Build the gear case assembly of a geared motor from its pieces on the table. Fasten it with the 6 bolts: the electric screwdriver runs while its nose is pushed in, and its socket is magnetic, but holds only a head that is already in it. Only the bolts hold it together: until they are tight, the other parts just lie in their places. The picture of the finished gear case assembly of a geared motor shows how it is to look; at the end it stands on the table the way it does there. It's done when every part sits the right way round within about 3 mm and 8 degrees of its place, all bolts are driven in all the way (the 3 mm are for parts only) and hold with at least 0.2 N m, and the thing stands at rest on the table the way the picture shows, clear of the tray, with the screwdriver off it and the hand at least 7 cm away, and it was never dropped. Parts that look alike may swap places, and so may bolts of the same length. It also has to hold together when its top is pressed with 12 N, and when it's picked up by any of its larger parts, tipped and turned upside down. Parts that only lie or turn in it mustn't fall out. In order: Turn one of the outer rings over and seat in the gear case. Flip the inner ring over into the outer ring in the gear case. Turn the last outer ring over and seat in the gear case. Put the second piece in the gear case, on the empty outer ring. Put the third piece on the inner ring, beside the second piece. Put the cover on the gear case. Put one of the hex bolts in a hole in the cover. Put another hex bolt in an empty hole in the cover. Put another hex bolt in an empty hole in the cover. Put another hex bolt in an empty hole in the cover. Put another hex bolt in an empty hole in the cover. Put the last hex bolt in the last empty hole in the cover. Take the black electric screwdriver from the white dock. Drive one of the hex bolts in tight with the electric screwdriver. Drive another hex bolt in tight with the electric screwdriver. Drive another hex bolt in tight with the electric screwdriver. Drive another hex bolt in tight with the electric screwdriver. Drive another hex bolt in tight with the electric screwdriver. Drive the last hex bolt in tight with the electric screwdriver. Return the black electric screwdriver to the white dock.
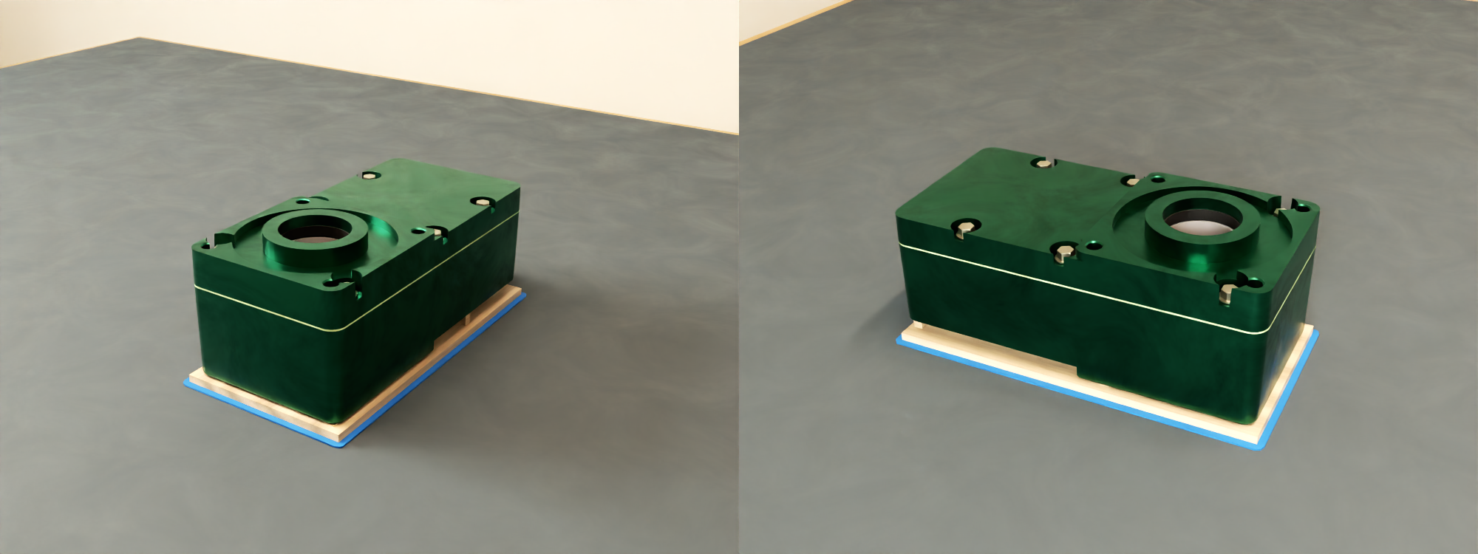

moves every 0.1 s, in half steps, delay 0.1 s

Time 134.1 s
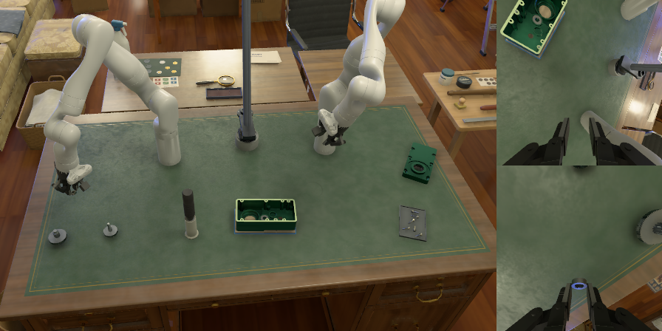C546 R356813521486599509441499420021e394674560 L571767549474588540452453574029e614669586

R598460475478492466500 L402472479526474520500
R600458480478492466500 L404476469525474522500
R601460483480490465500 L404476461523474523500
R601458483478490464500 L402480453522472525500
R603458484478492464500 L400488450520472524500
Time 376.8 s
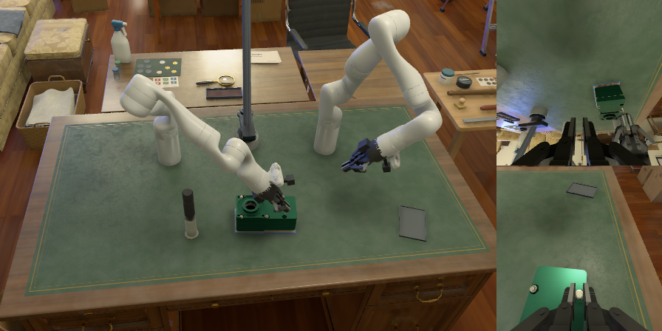C546 R543807501557582507512500401011e433701510 L598787531441580514476500403010e612673571

L547470488488522467500
L545470487488522467500
L548470486488522467500
L548470486486522468500
L548472486483522469500
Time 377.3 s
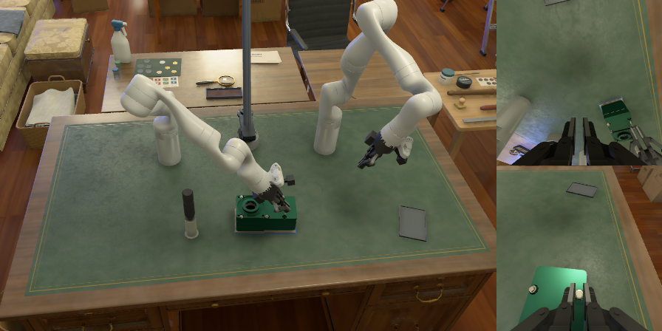C546 R543807501557582507512500401011e433700510 L611779528470595513457499410010e604669581

L545472487483522469500
L543470486483522469500
L543470486482520471500
L533476488486518477500
L524484491489512484500
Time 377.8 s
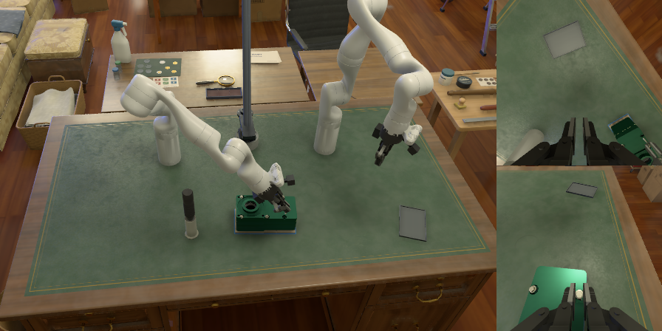C546 R543807501557582507512500401011e433700510 L622771524496600502441500419010e599665592

L511492496495506491500
L503498499497502497500
hold
hold
hold
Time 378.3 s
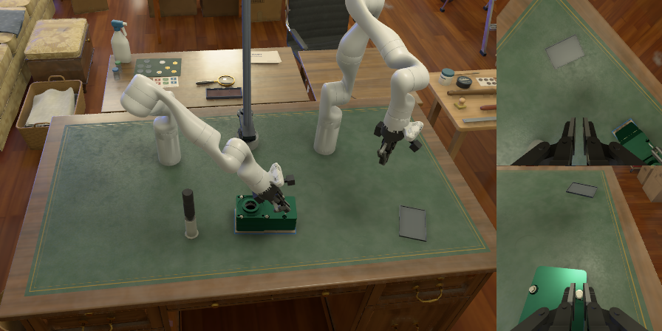C546 R543807501557582507512500401011e433700510 L623770524500600499439500421010e598665594

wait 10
R498502499
R497512497
R495522491
R496522494
R498518495
R498514499
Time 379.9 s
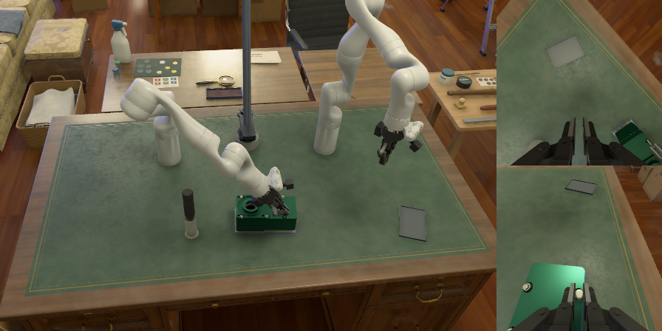C546 R542811499557582507512500401011e433703508 L623770524500600499439500421010e598665594

R500512500
R498510499
R497514501500500500500
hold
hold
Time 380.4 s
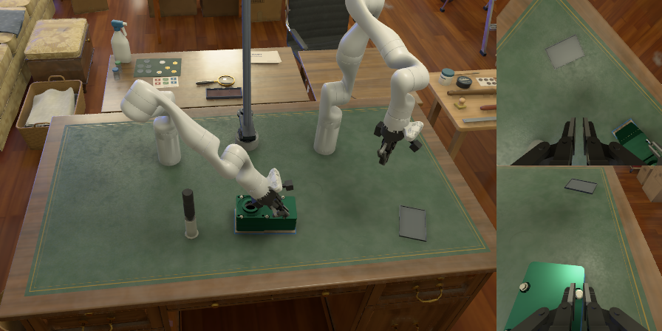C546 R542812499558582506512499401011e433703508 L623770524500600499439500421010e598665594

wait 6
R497512501
R497508501
R497504501
R498500499
R498498499
hold
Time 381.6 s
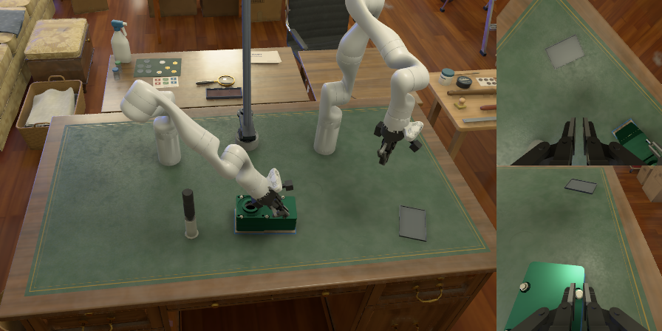C546 R542812499557582507512500401011e433703508 L623770524500600499439500421010e598665594

hold
hold
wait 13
R501500503
R502500505
R500504504
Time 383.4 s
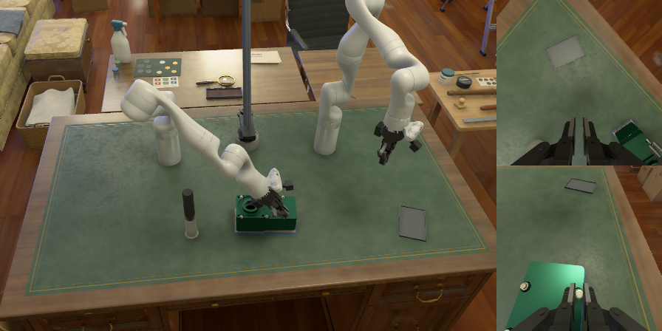C546 R542812500557582507512500401011e433703508 L623770524500600499439500421010e598665594

R500506500
R501508498
R502508501
hold
R500502500
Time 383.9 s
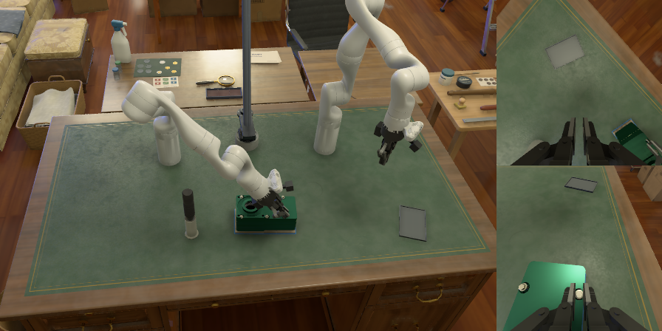C546 R542814500557582507512500401011e434704508 L623770524500600499439500421010e598665594

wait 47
R500500500500500500514
R500500500500500500506
hold
hold
R500496500
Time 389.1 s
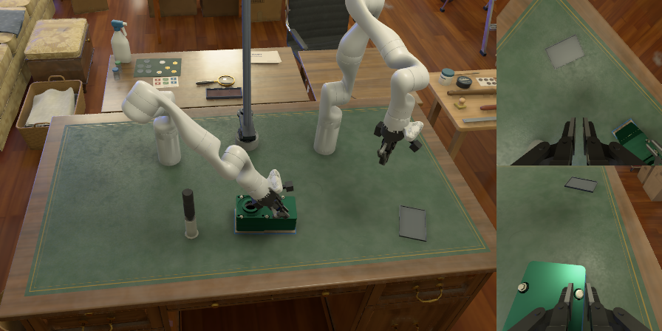C546 R542814500557582507512500401017e434704507 L623770524500600499439500421010e598665594

R497482501
R494464499
R479454498499500502500
R462452497499498506506
R439456495499496513500
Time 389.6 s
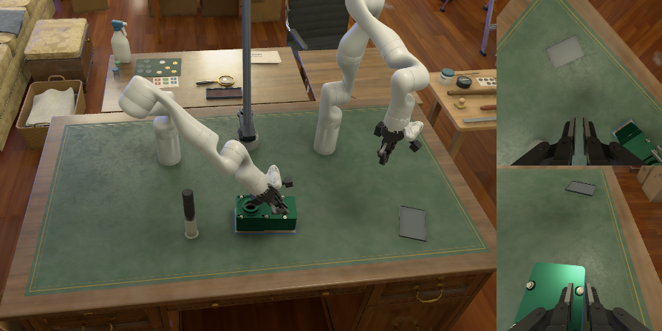C546 R539806500556582506512499401017e429698512 L623770524500600499439500421010e598665594

R423460493497494516510
R410458492498494519500
R405456492498494521505
R402454495497494523500
R401458497497494523505
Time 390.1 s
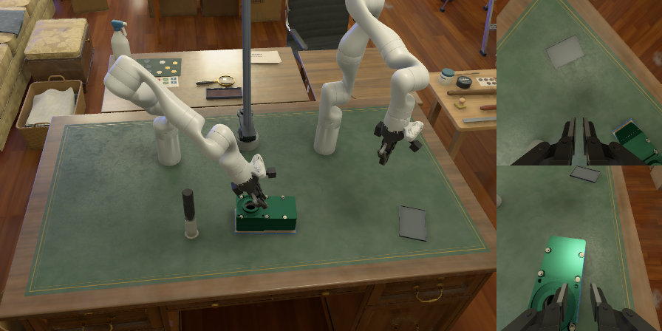C546 R518795498543590506517498401031e419688524 L623770524500600499439500421010e598665594

R403460497498494521500
R408462497499494522505
R407460499499492523500
R407456499497492523504
R405456498495494522500e482476547
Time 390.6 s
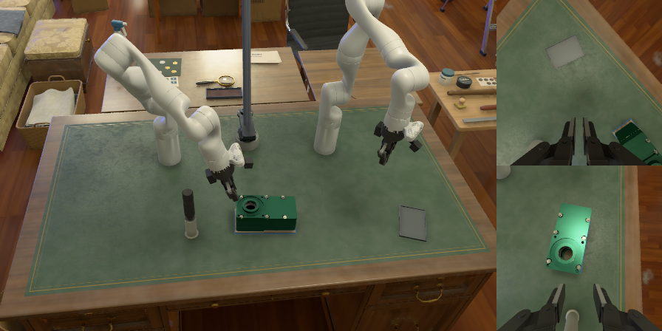C546 R493784497525597505523499403044e412679537 L623770524500600499439500421010e598665594

R406456496495494522505
R405458492497494523500
R412462492498494521500
R423472493498494521500
R439482495497496518500
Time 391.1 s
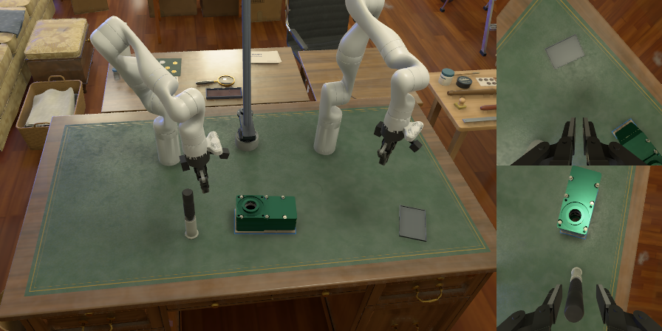C546 R470773496508600501528499404048e409674548 L623770524500600499439500421010e598665594

R456502496497498512500
R467516496499498506504
R479524498
R491522500500500500500
R497514501
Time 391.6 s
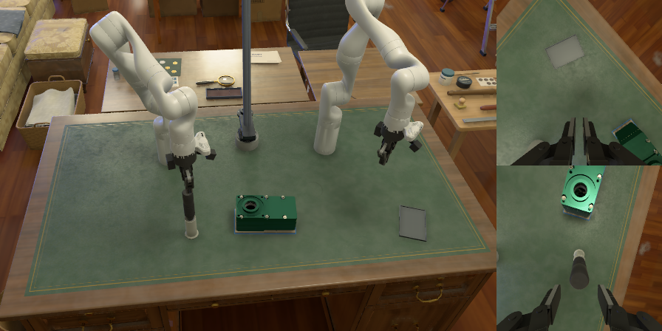C546 R461775495501600500530500405052e408674549 L623770524500600499439500421010e598665594

hold
R500500500
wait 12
R500502500
R503514499
R503528499
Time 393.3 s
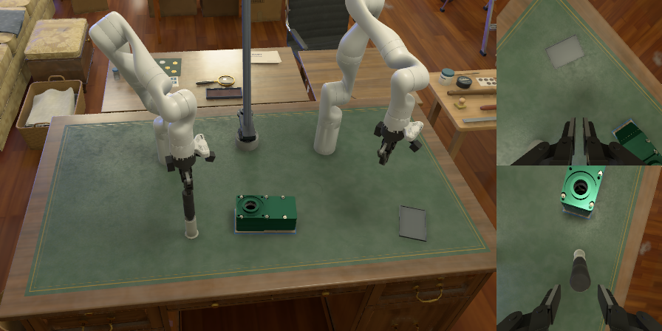C546 R460776495501600499530499405052e408674549 L623770524500600499439500421010e598665594

R501540498501500503500
R501544498
R503544499500500500500
R503542499
R503536499
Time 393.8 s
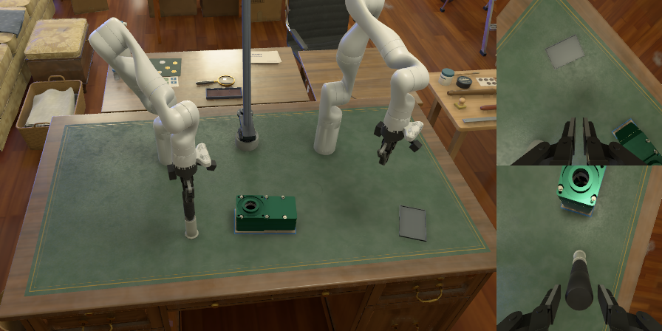C546 R461787494500600500530500405052e409677543 L623770524500600499439500421010e598665594

R500530500
R499518497
hold
hold
R500498500500500500460
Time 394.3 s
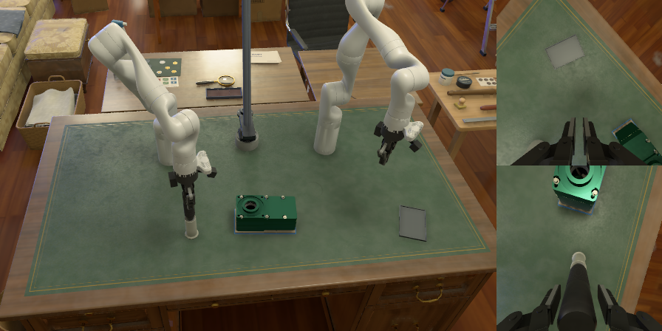C546 R461792494500600500530500405052e409678541 L623770524500600499439500421010e598665594

R500498500500500500460
R500500500500500500460
hold
R500500500
R500500500500500500463
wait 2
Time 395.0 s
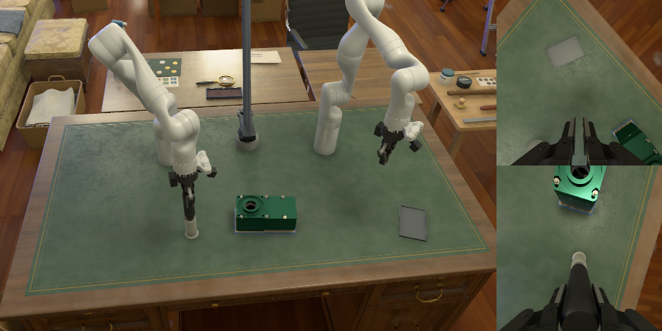C546 R461792494500600500530500405036e409678541 L623770524500600499439500421010e598665594

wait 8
R501496498
R501482498
R501460498
R502432501e497484532
R500410500
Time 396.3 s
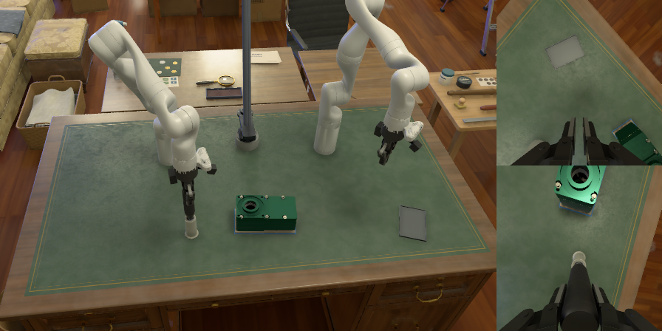C546 R461785494500600500530500405036e409676544 L623770524500600499439500421010e598665594

R499398502
R500400504500500500500
R518412510
R543428516
R573454527
